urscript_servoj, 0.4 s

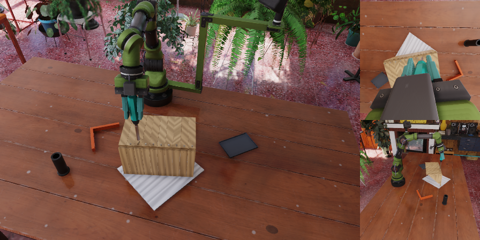R joints -9 16 3 73 -25 84 -25, 487 99 332, 33 8 -94, 21 -98 -1, 32. Camera 1028 377 887, -70 -17 -70, -25 97 2
servoj([-0.1649, 0.2872, 0.0445, 1.2700, -0.4393, 1.4726, -0.4283])
rq_move(168)

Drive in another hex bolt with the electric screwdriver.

servoj([-0.2206, 0.3081, 0.0578, 1.2211, -0.4811, 1.5075, -0.3711])
rq_move(255)
